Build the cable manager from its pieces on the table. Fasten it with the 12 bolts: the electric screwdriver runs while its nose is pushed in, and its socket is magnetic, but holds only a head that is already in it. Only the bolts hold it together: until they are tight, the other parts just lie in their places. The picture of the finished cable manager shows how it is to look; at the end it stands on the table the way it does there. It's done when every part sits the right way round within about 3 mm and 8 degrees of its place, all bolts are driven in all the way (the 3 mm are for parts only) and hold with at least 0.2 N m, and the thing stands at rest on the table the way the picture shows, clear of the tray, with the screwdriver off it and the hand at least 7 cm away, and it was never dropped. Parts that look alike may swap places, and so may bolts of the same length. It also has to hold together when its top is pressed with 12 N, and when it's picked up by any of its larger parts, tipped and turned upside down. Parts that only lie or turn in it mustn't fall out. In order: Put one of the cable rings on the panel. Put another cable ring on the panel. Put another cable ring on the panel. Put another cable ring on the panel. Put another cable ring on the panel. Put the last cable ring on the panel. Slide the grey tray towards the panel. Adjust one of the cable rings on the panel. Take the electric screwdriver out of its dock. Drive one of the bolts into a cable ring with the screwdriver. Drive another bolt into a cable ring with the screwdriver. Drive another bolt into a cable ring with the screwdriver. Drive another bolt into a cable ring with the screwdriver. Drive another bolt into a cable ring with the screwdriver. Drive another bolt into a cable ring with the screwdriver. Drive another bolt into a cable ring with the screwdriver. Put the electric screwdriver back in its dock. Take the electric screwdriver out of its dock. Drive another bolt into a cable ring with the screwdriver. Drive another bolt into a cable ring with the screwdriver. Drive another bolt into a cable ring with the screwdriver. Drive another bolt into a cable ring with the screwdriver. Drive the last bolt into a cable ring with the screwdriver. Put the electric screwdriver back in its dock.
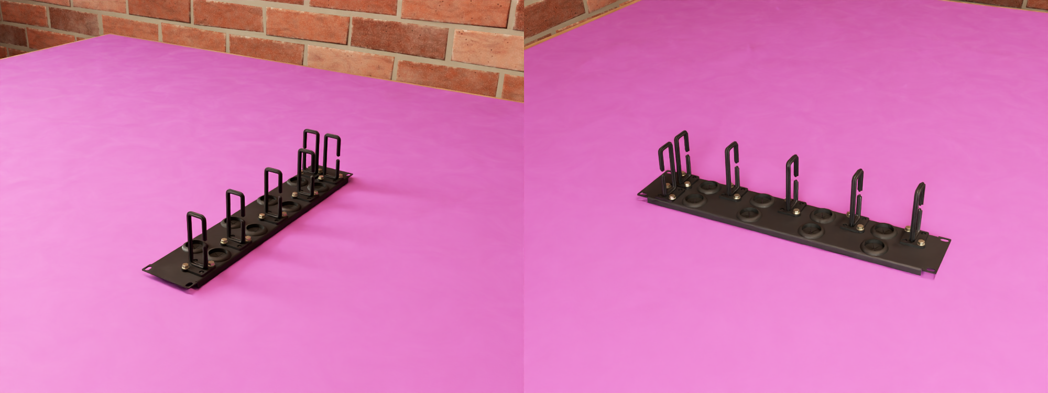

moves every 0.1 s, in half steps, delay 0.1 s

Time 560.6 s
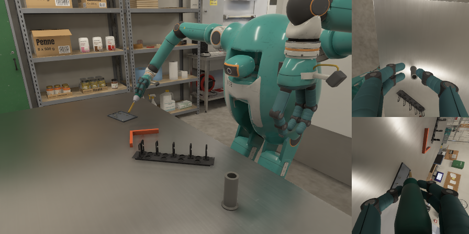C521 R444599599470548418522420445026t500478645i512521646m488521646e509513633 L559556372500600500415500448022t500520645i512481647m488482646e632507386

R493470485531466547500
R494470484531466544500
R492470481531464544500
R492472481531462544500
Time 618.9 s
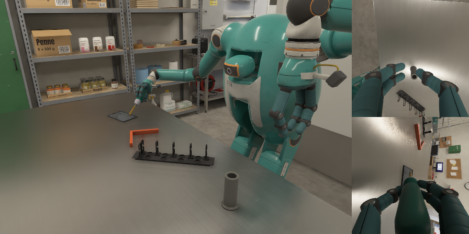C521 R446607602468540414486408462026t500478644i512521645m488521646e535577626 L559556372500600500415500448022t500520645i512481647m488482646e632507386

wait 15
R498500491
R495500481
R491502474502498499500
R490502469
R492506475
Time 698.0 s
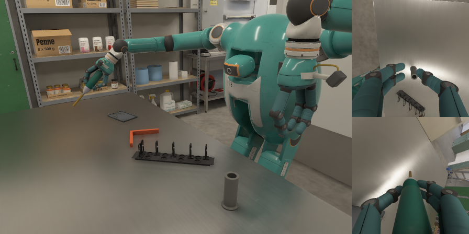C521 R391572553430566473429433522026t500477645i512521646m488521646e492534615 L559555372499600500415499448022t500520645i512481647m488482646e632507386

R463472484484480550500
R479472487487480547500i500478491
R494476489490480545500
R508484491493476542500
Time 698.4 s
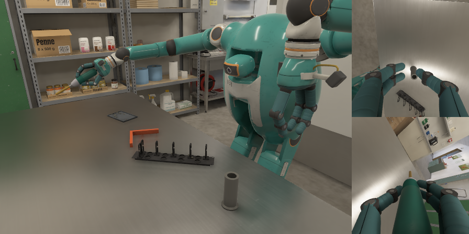C521 R386566550418539458449416521026t500477645i512521646m488521646e494539617 L559556372500600500415500448022t500520645i512481647m488482646e632507386

R520494496496474542500
R535508505499470543500m500479492
R551522515503468539500
R565532519508466535500
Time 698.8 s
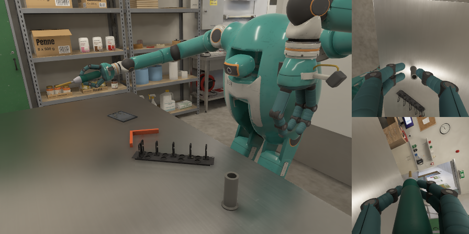C521 R391566550420513441473405515026t500477645i512521646m488521646e500546622 L559556372500600500415500448022t500520645i512481647m488482646e632507386

R570542525511468530500
R569554534513470523500
R564556543514474514500
R562556550516478510500
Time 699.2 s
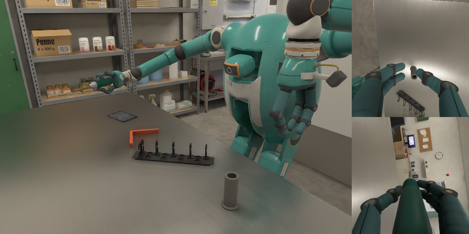C521 R406576556434504425491400502026t500477645i512521646m488521646e508546628 L559556372500600500415500448022t500520645i512481647m488482646e632507386

R560552551515480506500
R559550553517482502500
R559548555517484499500
R554546559517486496500
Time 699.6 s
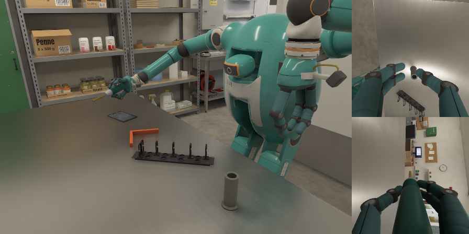C521 R421589569446513417495401487026t500477645i512521646m488521646e514541635 L559556372500600500415500448022t500520645i512481647m488482646e632507386

R551544562516486494500
R553536570515488493500
R555530574516490492500
R554526575516490492500
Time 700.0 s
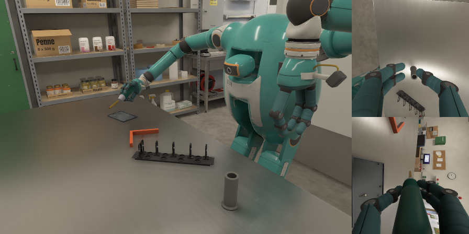C521 R431597582454524414493403477026t500477645i512521646m488521646e516537637 L559556372500600500415500448022t500520645i512481647m488482646e632507386

R549524571515490490500
R546524568512492490500
R540522558511496491500
R532526541509498492500
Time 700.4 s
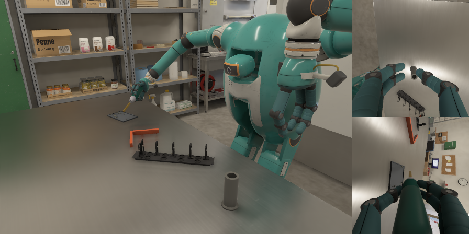C521 R442603597461536415488407466026t500477645i512521646m488521646e519531640 L559556372500600500415500448022t500520645i512481647m488482646e632507386

R518522522505498496500
R508518506502498499500
R503510497
hold
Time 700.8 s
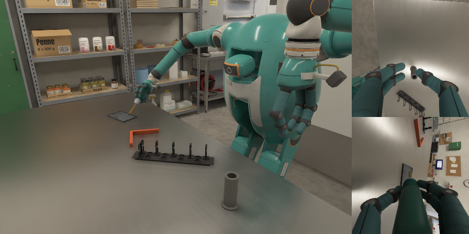C521 R446607601464539416486408463026t500477645i512521646m488521646e520532640 L559556372500600500415500448022t500520645i512481647m488482646e632507386

hold
hold
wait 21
R499498496
R497498484502500499500
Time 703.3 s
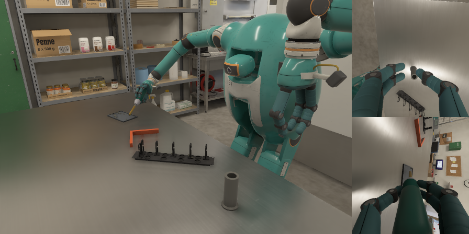C521 R446608601464540416486408463026t500477645i512521646m488521646e520532640 L559556372500600500415500448022t500520645i512481647m488482646e632507386

R494498474
R493502467503498500500
R495506468
R496508480502500499500
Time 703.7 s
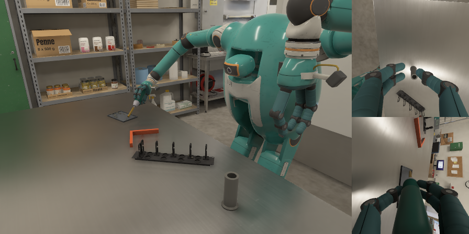C521 R444609594464541416486409461026t500477645i512521646m488521646e519532640 L559556372500600500415500448022t500520645i512481647m488482646e632507386

R497510490
R495508491
R495504491
R497500490
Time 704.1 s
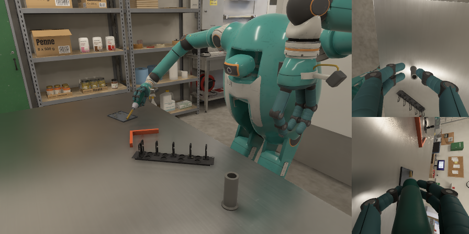C521 R443610592464541416485409461026t500477645i512521646m488521646e518534639 L559556372500600500415500448022t500520645i512481647m488482646e632507386

R497498487t500528487
R499498486
R500498487
R500500490
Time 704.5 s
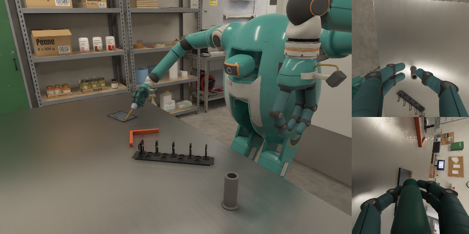C521 R443610589464541416485409461026t500477645i512521646m488521646e518534639 L559556372500600500415500448022t500520645i512481647m488482646e632507386

R498500491
R498500494501498502500
R497502497505494512500
R497502497511484530500
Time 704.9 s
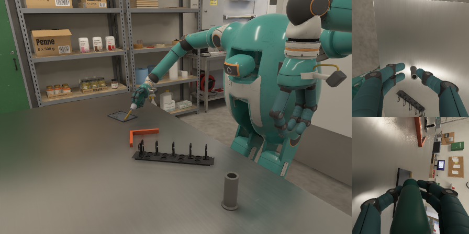C521 R442611588464541416487409461026t500477645i512521646m488521646e517534639 L559556372500600500415500448022t500520645i512481647m488482646e632507386

R500502497517478543500
R500502497519474549500m500480493
R502502496513482531500
R502498493499502496500
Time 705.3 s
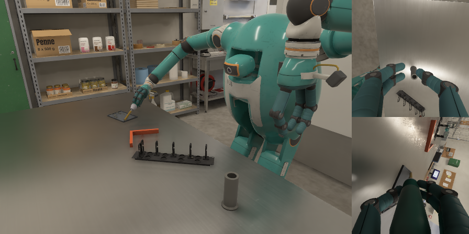C521 R442611588465540415521415451026t500477645i512521646m488521646e519537639 L559556372500600500415500448022t500520645i512481647m488482646e632507386

R502496493487518462500
R501494494480528441500
R499496493477532434500
R498496494474532431500
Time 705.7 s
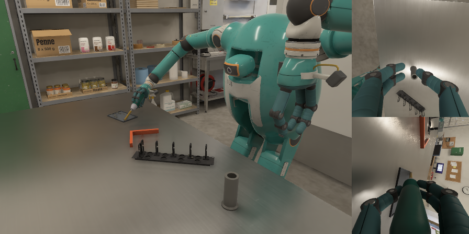C521 R443610588464542417488409460026t500477645i512521646m488521646e518535639 L559556372500600500415500448022t500520645i512481647m488482646e632507386

R497498497477532434500
R497498497478530438500
R496498498485520460500
R494502499500500500500
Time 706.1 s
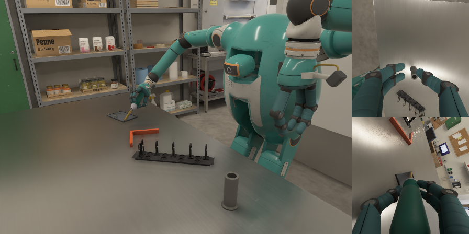C521 R443610588465543417441421484026t500477645i512521646m488521646e515531637 L559556372500600500415500448022t500520645i512481647m488482646e632507386

R494504499512482534500
R497502500520474553500
R499502498525470562500
R499502496526466566500i500479492
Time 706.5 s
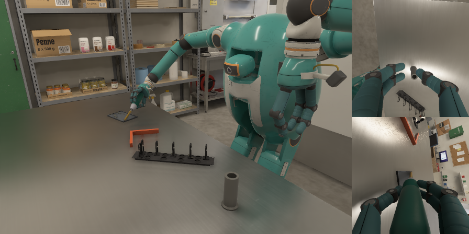C521 R442611588464542417475410466026t500477645i512521646m488521646e517534638 L559556372500600500415500448022t500520645i512481647m488482646e632507386

R500502497526466569500
R503504500526466569500
R501502502524470561500
R500498503518476544500
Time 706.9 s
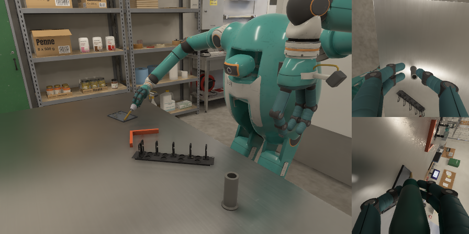C521 R442611588465540415523416451026t500477645i512521646m488521646e519538639 L559556372500600500415500448022t500520645i512481647m488482646e632507386

R498490504
R497484505496504493500
R496476508488516466500
R499472511482526447500
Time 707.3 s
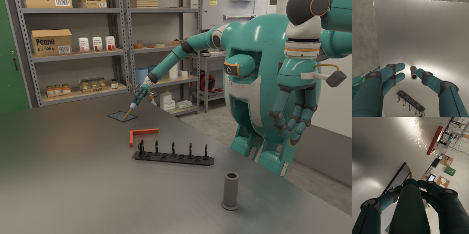C521 R442609589465539415532420450026t500477645i512521646m488520646e519538639 L559556372500600500415500448022t500520645i512481647m488482646e632507386

R499468511479528443500
R500474510481524451500
R499480506486518465500
R500490503
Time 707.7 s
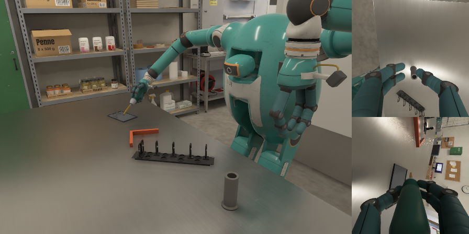C521 R441603591464541416488409460026t500477645i512521646m488520646e517528639 L559556372500600500415500448022t500520645i512481647m488482646e632507386

R501496502499502496500
hold
hold
hold
hold
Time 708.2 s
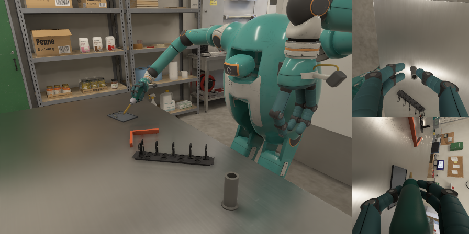C521 R442603591465542416486409461026t500477645i512521646m488520646e517528639 L559556372500600500415500448022t500520645i512481647m488482646e632507386

hold
hold
hold
hold
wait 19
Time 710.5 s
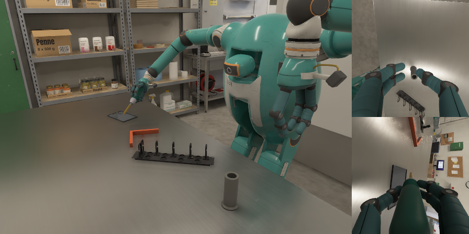C521 R442603591465541416486409461026t500477645i512521646m488520646e517528639 L559556372500600500415500448022t500520645i512481647m488482646e632507386

hold
hold
hold
hold
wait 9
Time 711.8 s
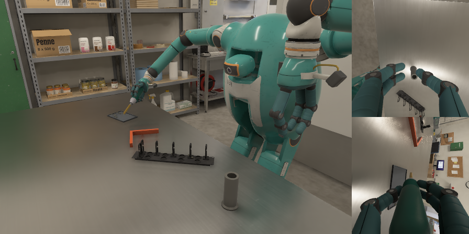C521 R442603591465541416486409461026t500477645i512521646m488520646e517528639 L559556372500600500415500448022t500520645i512481647m488482646e632507386

hold
Rt500529486
hold
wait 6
Rm500481494
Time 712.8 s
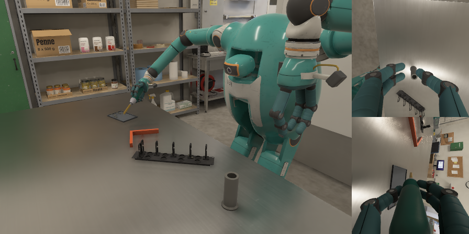C521 R442603591465541416486409461026t500477645i512521646m488521646e517528639 L559556372500600500415500448022t500520645i512481647m488482646e632507386

hold
hold
hold
hold
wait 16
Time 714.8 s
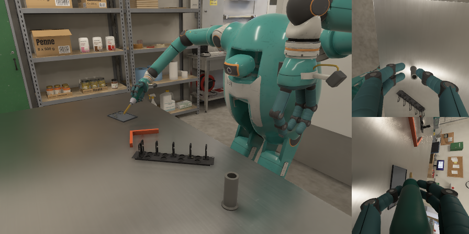C521 R442603591465541416486409461026t500477645i512521646m488521646e517528639 L559556372500600500415500448022t500520645i512481647m488482646e632507386

hold
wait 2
R499498496499496498500
R500496487496490498500
R501492473495480497500
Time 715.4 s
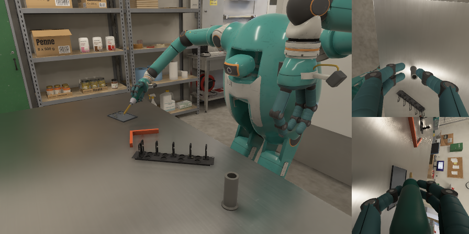C521 R442603591466541415486409461026t500477645i512521646m488521646e517528639 L559556372500600500415500448022t500520645i512481647m488482646e632507386

R503490459495468494500
R509486441495456494500
R516482425495448494500
R521478413496446495500
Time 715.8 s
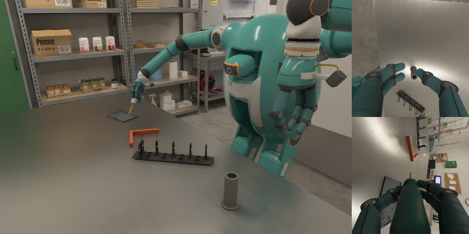C521 R444601580492538408493408462026t500477645i512521646m488521646e511534634 L559556372500600500415500448022t500520645i512481647m488482646e632507386

R523476408497448497500
R524476410500452500500
R524476410503454503500
R526476409505456506500
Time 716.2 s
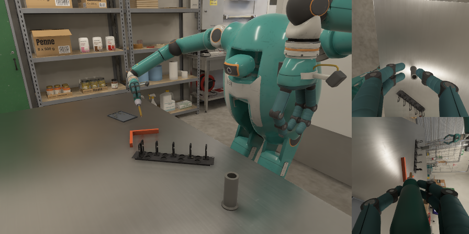C521 R449596561527537411506407463026t500477645i512521646m488521646e501540624 L559556372500600500415500448022t500520645i512481647m488482646e632507386

R529474409506456508500
R531474409508458509500
R534474412507458512500
R530474413510458515500
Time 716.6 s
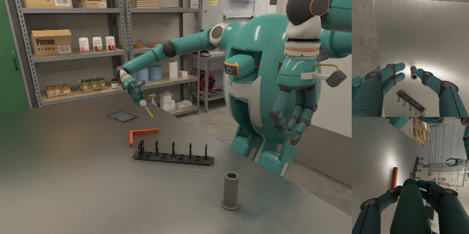C521 R458590539554545429526411464026t500477645i512521646m488521646e490540611 L559556372500600500415500448022t500520645i512481647m488482646e632507386

R524474413511460517500
R521472413511462520500
R521472413512462524500
R521472413513462528500
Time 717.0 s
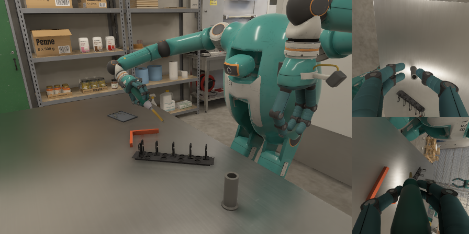C521 R462586523564557448546418467026t500477645i512521646m488521646e484538601 L559556372500600500415500448022t500520645i512481647m488482646e632507386

R524474410515462531500
R521476410515466534500
R520474408512466537500
R516472409512468540500i500479492
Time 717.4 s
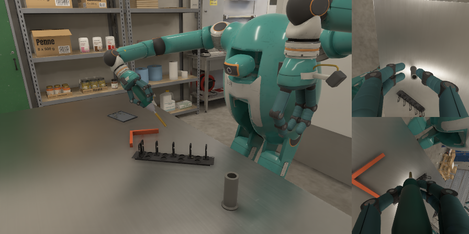C521 R467581504559576473572435475026t500478645i512521646m488521647e477534584 L559556372500600500415500448022t500520645i512481647m488482646e632507386

R516470406512470542500m500480493
R516468406513472547500
R517468411512474549500
R517474416508476548500
